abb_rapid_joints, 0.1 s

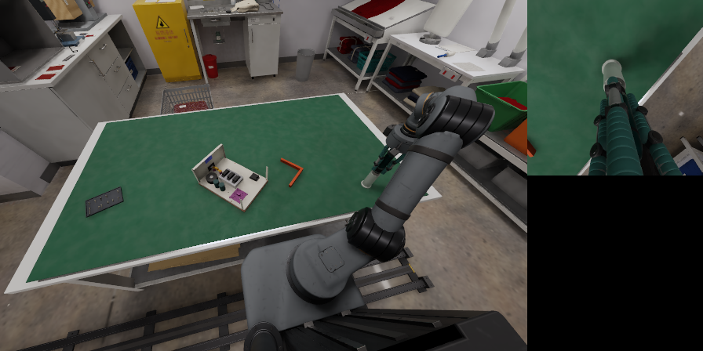R joints 76 -29 33 85 -21 73 -53, 377 -453 133, 1 0 -100, -25 -97 0, 30. Torso joints 664. Base. Camera 12 153 730, 58 -13 -80, -22 -98 0
MoveAbsJ [76.4,-29.4,32.8,84.6,-20.6,73.1,-52.8], vmax, fine, tool0;
g_MoveTo 29.7;
Set_torso [664.4];
Set_base [0.0,0.0,0.0];

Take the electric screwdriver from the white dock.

MoveAbsJ [76.3,-29.4,32.8,84.6,-20.7,73.1,-52.6], vmax, fine, tool0;
g_MoveTo 0.5;
Set_base [0.0,0.2,0.0];
